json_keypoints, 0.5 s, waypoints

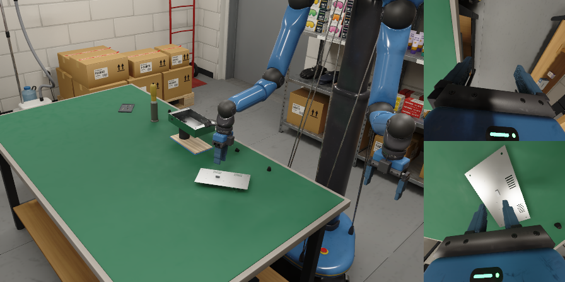R 574 -160 111, 15 4 -99, -93 -32 -16, 36. L 439 462 252, 0 0 -100, 0 100 0, 94. Base. Camera 1547 851 965, -59 -65 -48, -75 66 3
{"right": {"points": [555.6, -164.7, 229.8, 600.1, -150.5, 115.7, 547.7, -168.6, 106.8]}, "left": {"points": [439.3, 462.1, 371.9, 439.1, 519.4, 252.0, 439.3, 405.4, 251.7]}, "base": [0.0, 0.0, 0.000]}

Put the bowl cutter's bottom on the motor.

{"right": {"points": [571.2, -170.4, 182.0, 599.8, -149.5, 64.0, 554.7, -182.8, 60.5]}, "left": {"points": [439.6, 462.1, 371.8, 439.4, 519.4, 251.9, 439.5, 405.4, 251.6]}, "base": [0.1, 0.0, 0.000]}
